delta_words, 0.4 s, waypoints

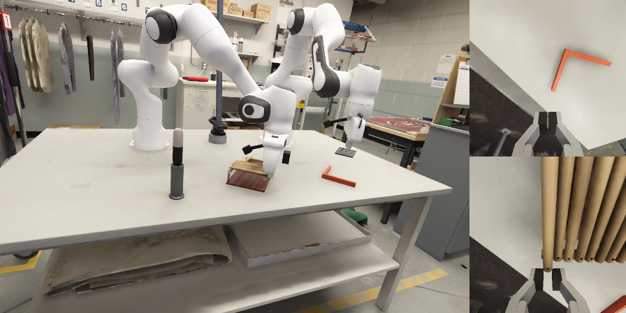R 159 329 800, 1 100 0, 27 0 96, 10. L 454 235 912, -1 100 0, 29 0 96, 1. Camera 406, 3 33 94, 100 -10 0

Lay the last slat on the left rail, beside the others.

R left 1 down 3 close 3 L tipaway 0 open 4
